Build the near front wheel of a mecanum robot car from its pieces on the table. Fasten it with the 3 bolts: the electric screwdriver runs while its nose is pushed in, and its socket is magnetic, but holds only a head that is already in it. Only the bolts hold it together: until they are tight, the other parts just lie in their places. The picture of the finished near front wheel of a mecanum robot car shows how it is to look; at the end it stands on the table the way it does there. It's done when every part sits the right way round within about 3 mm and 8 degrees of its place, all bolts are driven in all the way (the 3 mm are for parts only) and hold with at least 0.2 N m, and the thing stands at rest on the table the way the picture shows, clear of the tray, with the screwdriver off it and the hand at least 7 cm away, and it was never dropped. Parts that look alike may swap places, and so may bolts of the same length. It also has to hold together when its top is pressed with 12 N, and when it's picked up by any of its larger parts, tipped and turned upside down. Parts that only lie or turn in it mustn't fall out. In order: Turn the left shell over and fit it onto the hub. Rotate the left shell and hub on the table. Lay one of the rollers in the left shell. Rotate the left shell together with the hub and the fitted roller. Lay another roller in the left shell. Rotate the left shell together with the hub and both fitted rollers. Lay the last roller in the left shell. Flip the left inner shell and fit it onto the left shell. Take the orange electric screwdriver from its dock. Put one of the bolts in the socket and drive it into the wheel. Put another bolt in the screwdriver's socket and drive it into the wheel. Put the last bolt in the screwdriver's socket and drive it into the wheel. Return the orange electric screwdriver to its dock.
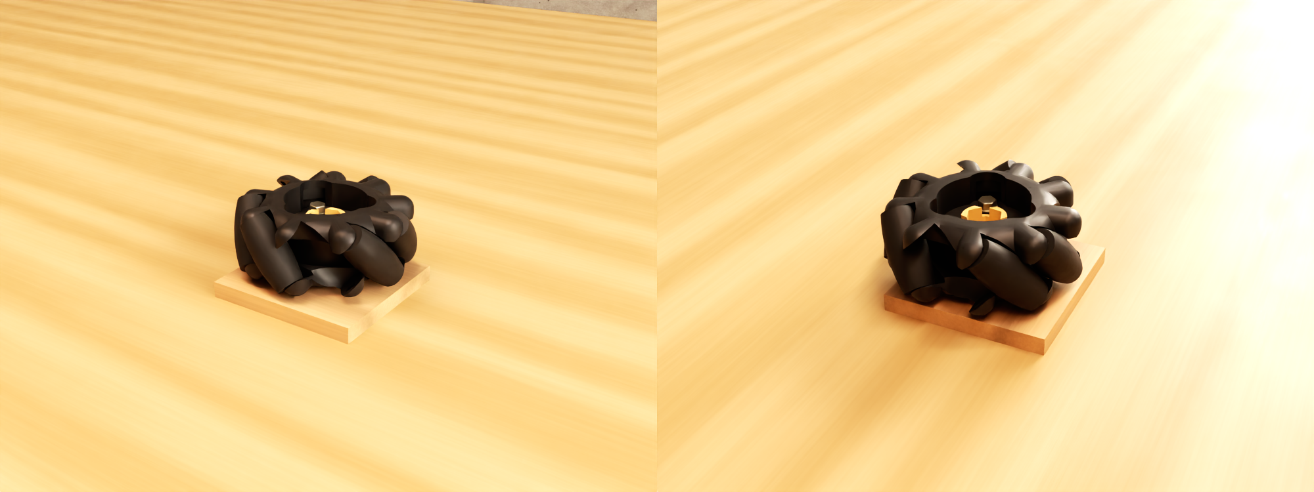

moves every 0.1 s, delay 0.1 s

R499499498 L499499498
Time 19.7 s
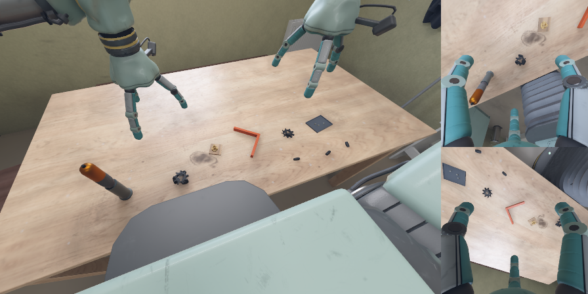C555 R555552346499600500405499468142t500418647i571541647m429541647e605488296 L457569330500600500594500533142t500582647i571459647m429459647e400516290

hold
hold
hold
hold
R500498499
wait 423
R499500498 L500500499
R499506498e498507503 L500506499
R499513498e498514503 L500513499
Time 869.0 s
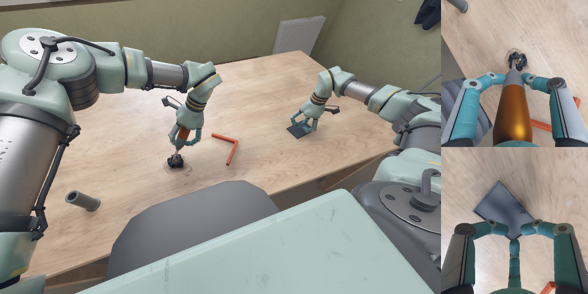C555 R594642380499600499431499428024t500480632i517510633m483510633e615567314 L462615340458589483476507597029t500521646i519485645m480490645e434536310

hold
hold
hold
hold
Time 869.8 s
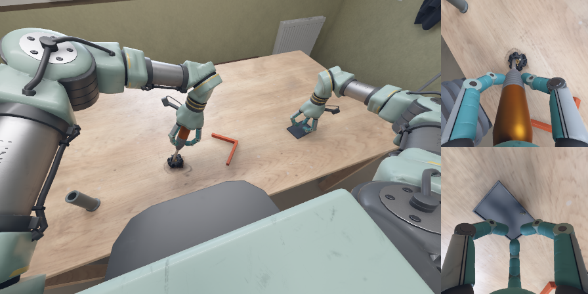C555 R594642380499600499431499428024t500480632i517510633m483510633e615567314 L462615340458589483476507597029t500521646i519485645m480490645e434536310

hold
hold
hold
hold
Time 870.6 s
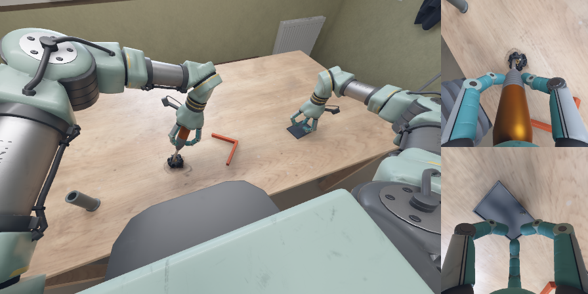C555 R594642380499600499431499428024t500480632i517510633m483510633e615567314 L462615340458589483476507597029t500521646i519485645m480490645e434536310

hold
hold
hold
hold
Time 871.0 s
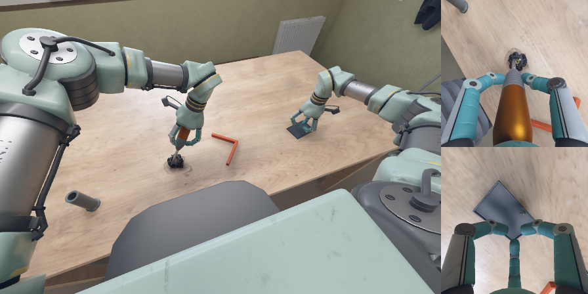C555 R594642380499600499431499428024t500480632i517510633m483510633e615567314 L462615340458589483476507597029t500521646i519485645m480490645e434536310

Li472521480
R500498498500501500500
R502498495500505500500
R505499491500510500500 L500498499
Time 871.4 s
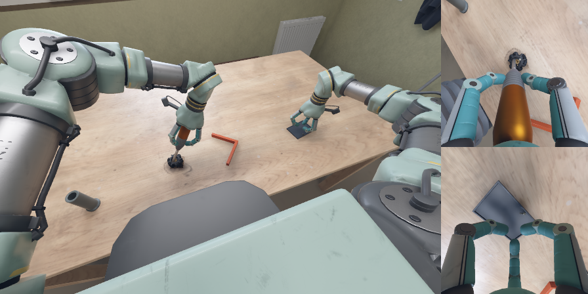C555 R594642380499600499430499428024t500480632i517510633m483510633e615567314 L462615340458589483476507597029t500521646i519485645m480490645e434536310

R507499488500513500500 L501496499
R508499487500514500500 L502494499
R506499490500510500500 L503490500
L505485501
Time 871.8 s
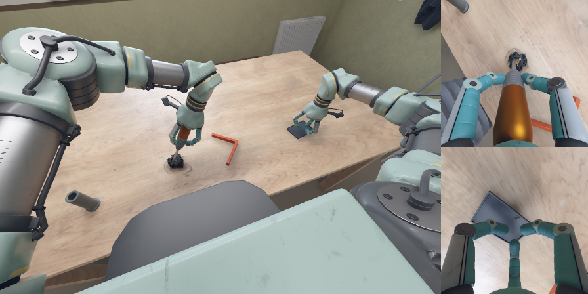C555 R602635374499600499421499438024t500480632i517510633m483510633e624559309 L468608337458589483475507597029t500521646i519485645m480490645e441529307

L505481501501501496500
L504479501502502493500
L500477500504504487500
L497476498505507482500
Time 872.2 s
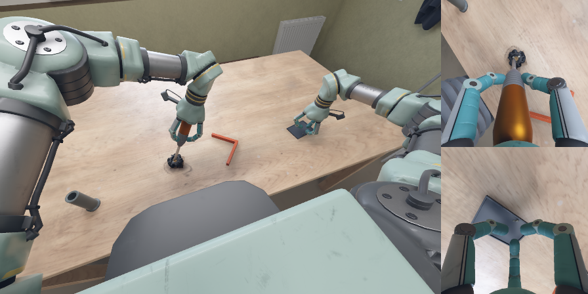C555 R603636374499600499420499441024t500480632i517510633m483510633e625559308 L470603338462591485477507597029t500521646i519485645m480490645e440526306

L495474498506509477500
L494474497507510475500
L493474497508510475500
L493475497509510475500
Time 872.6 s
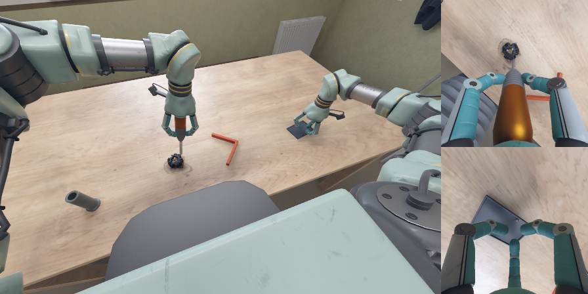C555 R597642376499600499419499441024t500480632i517510633m483510633e618566311 L463602341485599494489504599029t500521646i519485645m480490645e418530305

L493476497509509476500
L493478497509509477500
L494482498508507481500
L496486498506506486500
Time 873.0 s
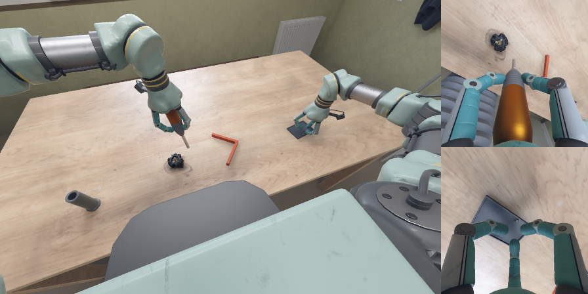C555 R597642376499600499419499441024t500480632i517510633m483510633e619566311 L462595341512599504500496600029t500521646i519485645m480490645e399533298

L498491498
hold
hold
L499498499500500499500
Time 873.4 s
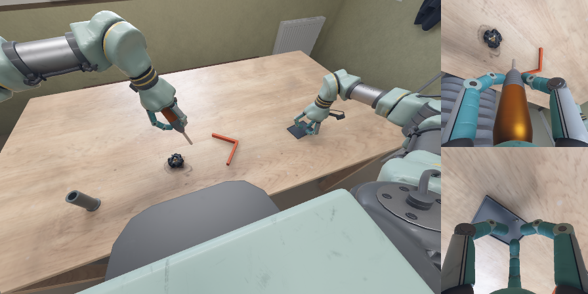C555 R597642376499600499419499441024t500480632i517510633m483510633e619566311 L462593341522597508503491600029t500521646i519485645m480490645e392535294

hold
hold
L499497498
hold
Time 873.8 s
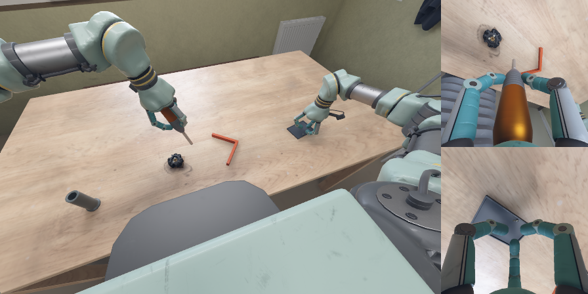C555 R597642376499600499419499441024t500480632i517510633m483510633e619566311 L462593341522597507503492600029t500521646i519485645m480490645e392536294

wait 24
Li472520480
hold
hold
hold
hold
hold
hold
hold
hold
hold
hold
hold
hold
hold
hold
hold
hold
hold
hold
hold
hold
Rt500506500i496498500m504497500
R500500498
R500503497i496498500m505497500
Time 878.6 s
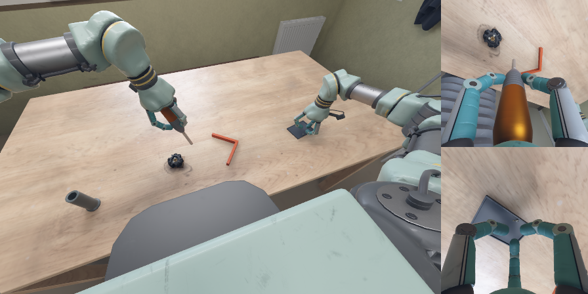C555 R597642376499600499419499441020t500483633i516509633m484509633e619566311 L462593341522597507503492600029t500521646i519485645m480490645e392536294

R500505496t500501499i497499498m503499498
R501505496t500505496i492495494m508495494
R501505497t500509494i487493490m513493490
R501505497i489493492m511494492
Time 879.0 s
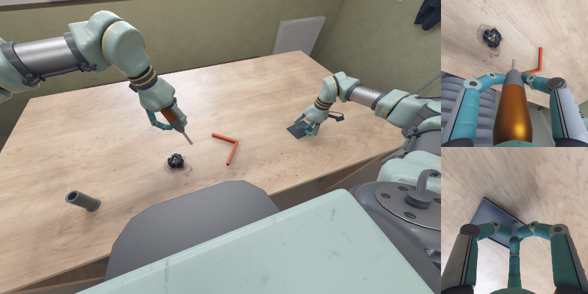C555 R597644376499600499419499441007t500488630i509506629m490506630e619566310 L462593341522597507503492600029t500521646i519485645m480490645e392536294

R501505497t500497504i504502505m496503505
R500505496m495503505
R500505497t500495504
R500505497i503502502
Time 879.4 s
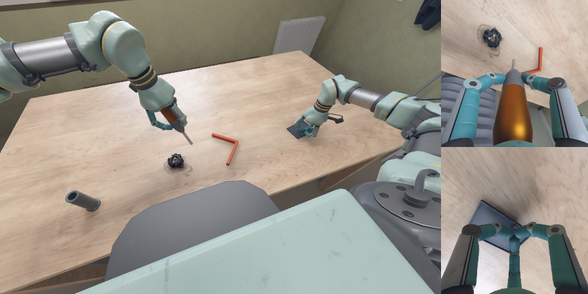C555 R598646375499600499419499441007t500488632i510505632m490506632e619567310 L462593341522597507503492600029t500521646i519485645m480490645e392536294

R501505497
R501505497
R500505498
R499504498
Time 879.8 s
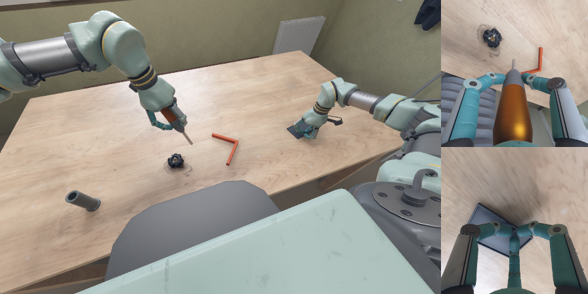C555 R598649374499600499419499441011t500486633i511507633m489506632e619568310 L462593341522597507503492600029t500521646i519485645m480490645e392536294

R499503499
R499503498
R499498499
hold
hold
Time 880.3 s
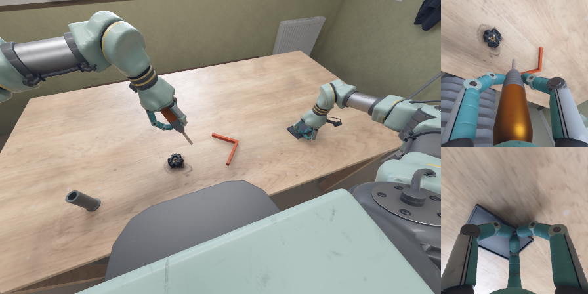C555 R598650375499600499419499441010t500487632i511507632m489506632e619568310 L462593341522597508503492600029t500521646i519485645m480490645e392536294

hold
R500498498
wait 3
Rt500501500
Rt500503498i497498498m503499498
Rt500504498i495497497m504498498
Rm504498498
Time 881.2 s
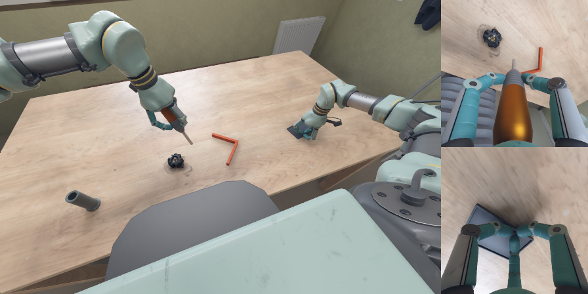C555 R598650374499600499419499441009t500487632i510506632m490506632e619568310 L462593341522597507503492600029t500521646i519485645m480490645e392536294

R499497498
Rt500502499i498499499m502498499
R499498499
R498499502
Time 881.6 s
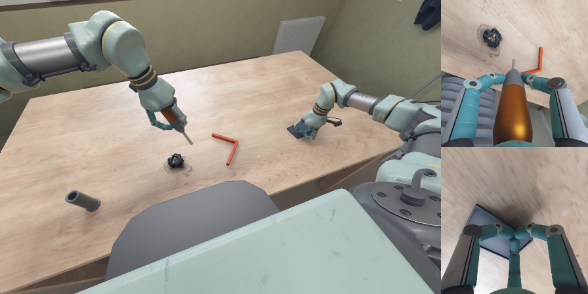C555 R598650374499600499419499441002t500491631i507504630m492504630e619568310 L462593341522597508503492600029t500521646i519485645m480490645e392536294

R497499505t500499502i502501503m498501502
R496500508
R496500509
R496499510i501501501
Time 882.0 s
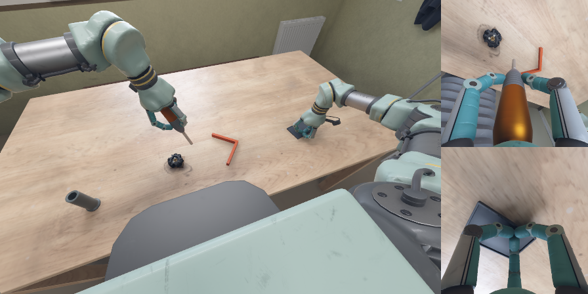C555 R597650376499600499419498441004t500490632i508504632m491505632e617569311 L462593341522597507503492600029t500521646i519485645m480490645e392536294

R496499510 Li472521479
R497498508t500499500
R498498505t500496500i503502499m498502500
hold
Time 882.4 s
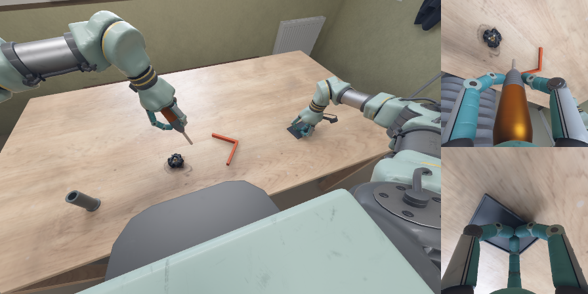C555 R596650380499600499419498441005t500490632i509505633m491505632e615570314 L462593341522597507503492600029t500521646i519485645m480490645e392536294

R499498500i502501500
R499498499
hold
R499496499
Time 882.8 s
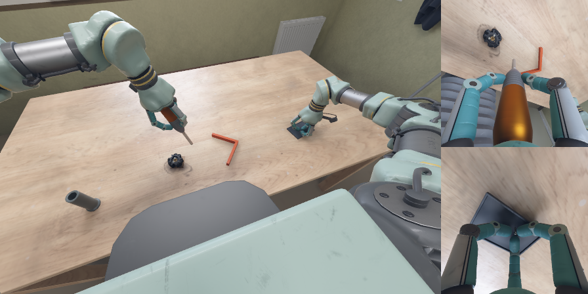C555 R596650380499600499419499441011t500486632i512507633m489507632e614570315 L462593341522597507503492600029t500521646i519485645m480490645e392536294

R499494499
R499491499
R499491499
hold
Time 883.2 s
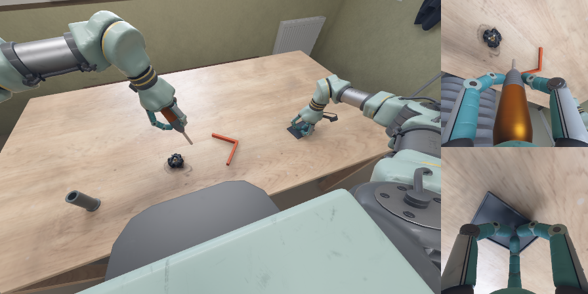C555 R596649380499600499419499441011t500486632i511507633m489507632e614570315 L462593341522597507503492600029t500521646i519485645m480490645e392536294

R500496498
R500497498
hold
hold
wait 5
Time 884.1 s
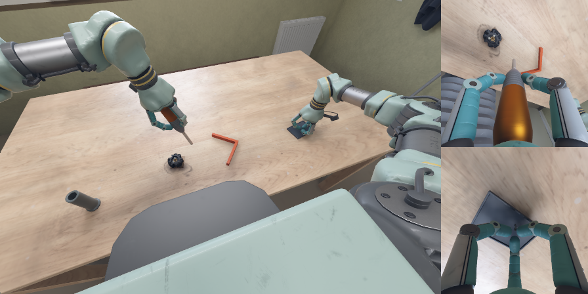C555 R596648380499600499419499441011t500486632i511507633m489507632e615569315 L462593341522597507503492600029t500521646i519485645m480490645e392536294

hold
R499498499501498500500t500494500i506503500m494503500
R499497499501495500500
R499495498500488500500i505503500
R498492498500480500500
R498490499500472500500
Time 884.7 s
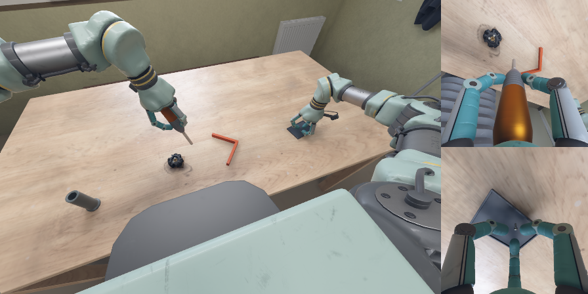C555 R596647380499600500424499435023t500480632i517509633m483510632e615569314 L462593341522597507503492600029t500521646i519485645m480490645e392536294

R497488499500467500500
R497488499500465500500
R497488499500466500500
R497490499500470500500
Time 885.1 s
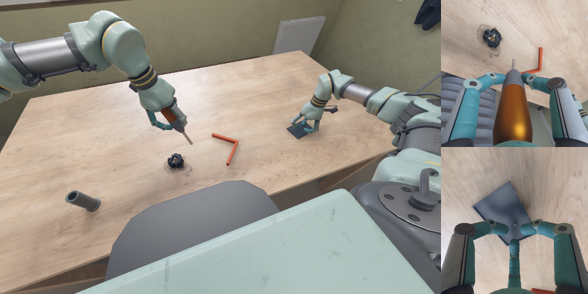C555 R595644380499600499453499412024t500480632i517510633m483510632e615567315 L462593341522597507503492600029t500521646i519485645m480490645e392536294

R497491499500476500500
R497494499501484500500
R498496499
hold
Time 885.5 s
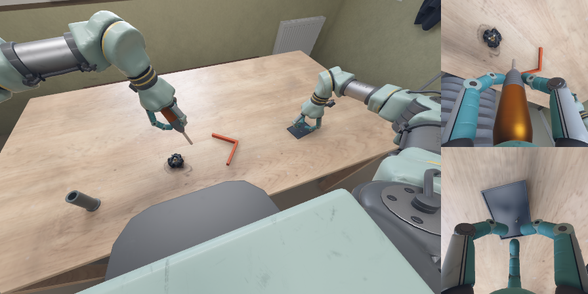C555 R594642381499600499478499403024t500480632i517510633m483510632e615566315 L462593341522597507503492600029t500521646i519485645m480490645e392536294

R500498499500499500500
hold
hold
hold
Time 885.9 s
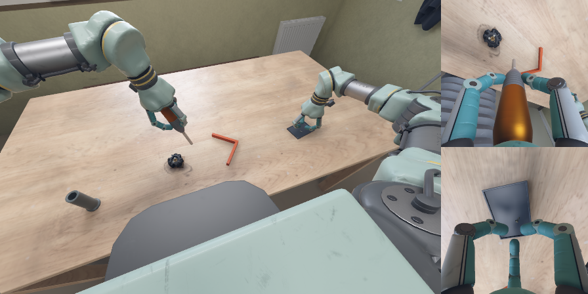C555 R595642381499600499480499402024t500480632i517510633m483510632e615566315 L462593341522597507503492600029t500521646i519485645m480490645e392536294

R499498498
hold
hold
hold
hold
hold
hold
hold
hold
hold
hold
hold
hold
hold
Lm527514483
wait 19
Li471520479
hold
hold
hold
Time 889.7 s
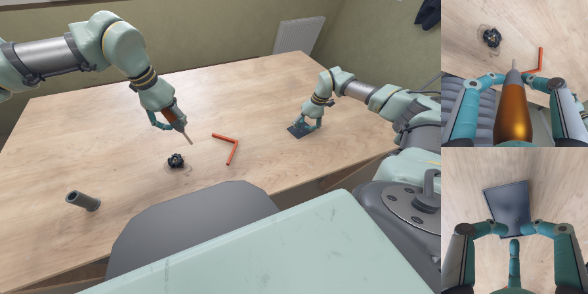C555 R594642381499600499479499402024t500480632i517510633m483510632e615566315 L462593341522597507503492600029t500521646i519485645m480490645e392536294

Li472521479
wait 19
R500498499500502500500t500506500i495498500m504498500
R500499499500506500500
R501500498500512500500i495497500m504498500
R501501498500521500500t500503500i497498500m504497500
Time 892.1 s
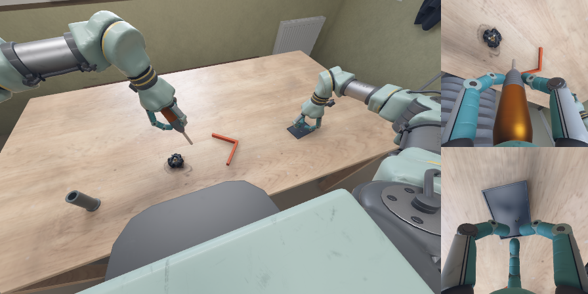C555 R595642381499600499477499403017t500484632i514509633m485509633e615566315 L462593341522597507503492600029t500521646i519485645m480490645e392536294

R502502497500529500500t500502498i496497497m504498497
R503503498500536500500t500507496i491494493m509494494
R503503498500538500500t500510493i486492489m513493490
R503504497500540499500t500507496i490494493m510494493
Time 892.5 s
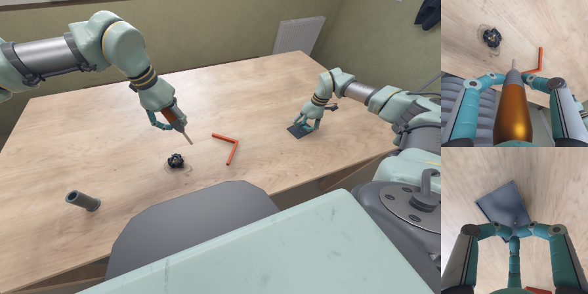C555 R595643380499600499450499413007t500488631i509505630m490506630e616567314 L462593341522597507503492600029t500521646i519485645m480490645e392536294

R503503497500540499500t500496503i505503504m496503504
R503503497500540500500t500496504
R503503498500540500500i505503504m496503504
R503503498500540500500
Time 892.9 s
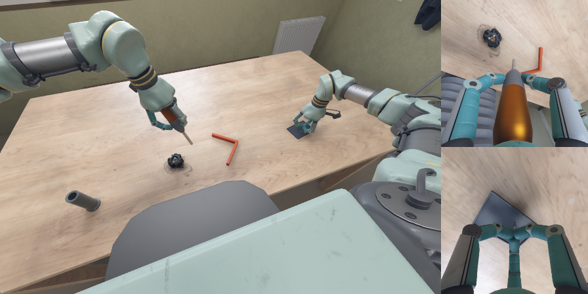C555 R597645380499600499417499444004t500489631i508504630m491505631e616568314 L462593341522597507503492600029t500521646i519485645m480490645e392536294

R503504498500539500500
R503503498501538500500
R504503497500535500500
R503501497500529500500 Lm528513483
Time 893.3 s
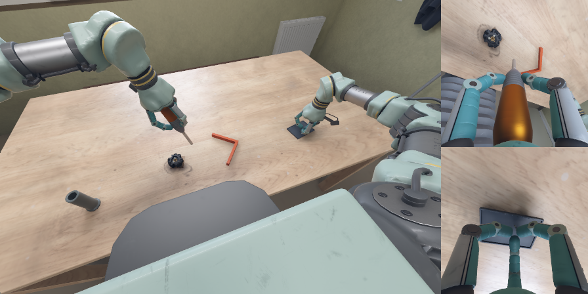C555 R598647380499600500401499486009t500488633i511506632m489506633e616570313 L462593341522597507503492600029t500521646i519485645m480490645e392536294

R502501498500520500500 Li472522479
R500500498500511500500
hold
Lm527514483
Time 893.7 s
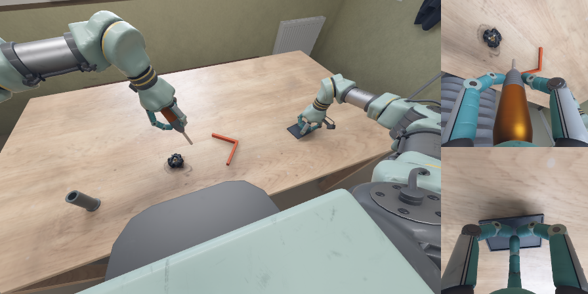C555 R599648379499600500401499514009t500488633i511506632m489506633e616571313 L462593341522597507503492600029t500521646i519485645m481490645e392536294

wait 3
Li471521479
R500500499
R499502499
R499505498
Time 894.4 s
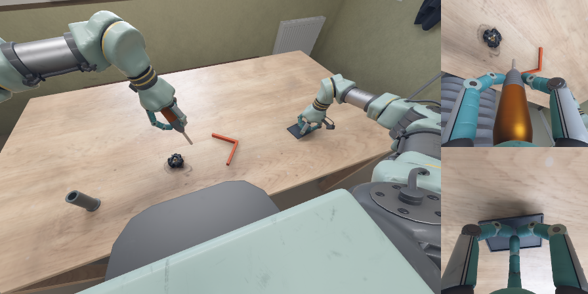C555 R599648379499600500401499515009t500488633i511506632m489506633e616571313 L462593341522597507503492600029t500521646i519485645m481490645e392536294

R499505498
R500505498
R500505499
R499504499
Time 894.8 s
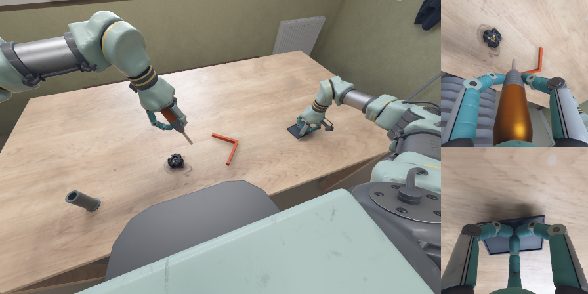C555 R599650379499600500401499515009t500488633i511506632m489506633e616572313 L462593341522597507503492600029t500521646i519485645m481490645e392536294

R499503499
hold
R499498499
Rt500499501
hold
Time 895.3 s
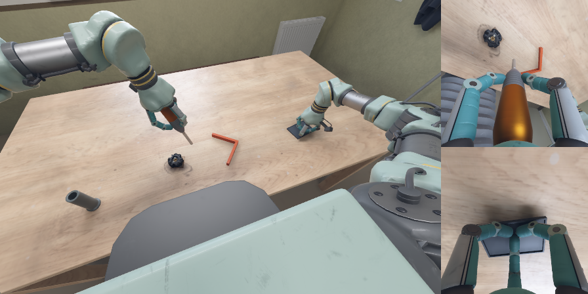C555 R599651380499600500401499515008t500488632i511506632m490506632e615572313 L462593341522597508503492600029t500521646i519485645m481490645e392536294

Rm499500501
Rt500499501
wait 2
R500499498t500499500
Rt500504500i496498500m504498500
Rt500505500
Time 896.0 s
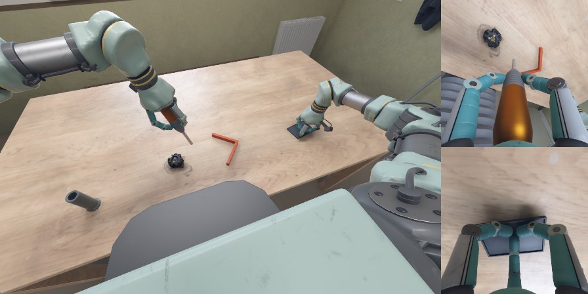C555 R599651380499600500401499515009t500488633i511506632m489506633e615572313 L462593341522597507503492600029t500521646i519485645m481490645e392536294

Ri496498500m505498500
Rt500505500i496498500m504498500
Rt500500499i499500500m501500500
R499500499t500502498i497498497m503498497
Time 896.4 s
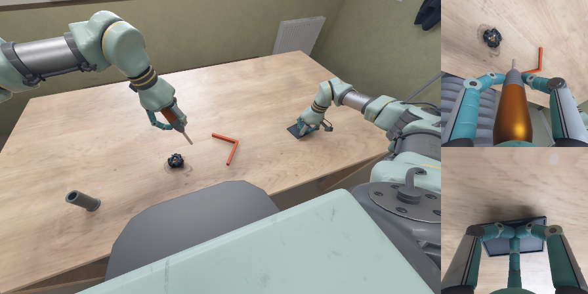C555 R599651380499600500401499515000t500493633i507504633m493504633e615572313 L462593341522597508503492600029t500521646i519485645m481490645e392536294

Rt500503497i496497496m505497496
hold
R500497498 Li471520479
hold
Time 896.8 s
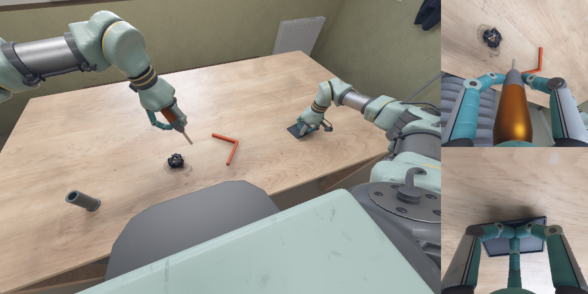C555 R599651380499600500401499515000t500492632i507504632m493504632e615572313 L462593341522597507503492600029t500521646i519485645m481490645e392536294

Ri495498497
R499500499m504497497 Lm527514483
hold
hold
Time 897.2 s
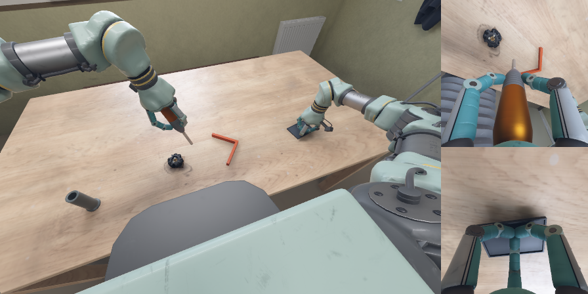C555 R605644377499600500401499514000t500492632i507504632m494504632e622566310 L468586338522597508503492600029t500521646i519485645m480490645e398529290

R499497499 Li472521479
hold
hold
R500500499
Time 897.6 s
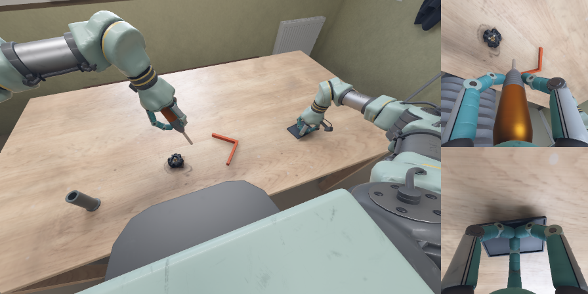C555 R599651380499600500401499515000t500492632i507504632m494504632e615572313 L462593341522597507503492600029t500521646i519485645m480490645e392536294

R500498498
R500496498
R499490498
R499488499
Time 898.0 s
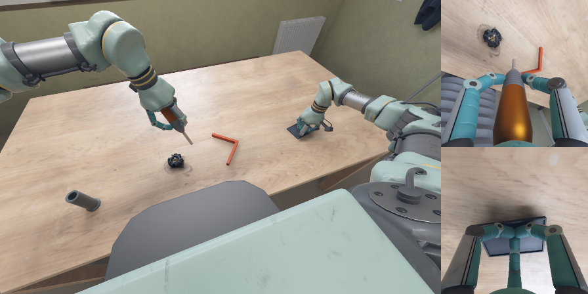C555 R599650379499600500401499515000t500492632i507504632m494504632e616572313 L462593341522597507503492600029t500521646i519485645m480490645e392536294

R494485498500500501500
R488485495499499503500
R477485492499498506500
R468488490498496509500
